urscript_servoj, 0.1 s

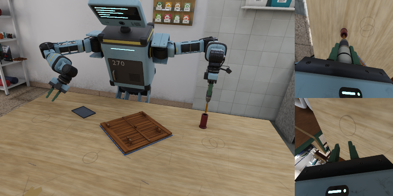R joints 104 58 -101 123 -141 93 -133, 492 -352 135, 46 -45 -77, -24 77 -59, 28. L joints 79 107 -58 107 99 -86 -90, 310 596 240, 0 1 -100, 100 -3 0, 31. Torso joints 435. Base. Camera 1394 477 646, -89 -21 -41, -24 97 4
servoj([1.8183, 1.0180, -1.7628, 2.1414, -2.4670, 1.6194, -2.3243]) # right
rq_move(190) # right
servoj([1.3766, 1.8753, -1.0134, 1.8704, 1.7256, -1.4978, -1.5636]) # left
rq_move(184) # left
set_torso([0.435])
set_base([0.000, 0.000, 0.0000])

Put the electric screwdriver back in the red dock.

servoj([1.3638, 1.8741, -1.0426, 1.8760, 1.7156, -1.4571, -1.5608]) # left
rq_move(255) # left
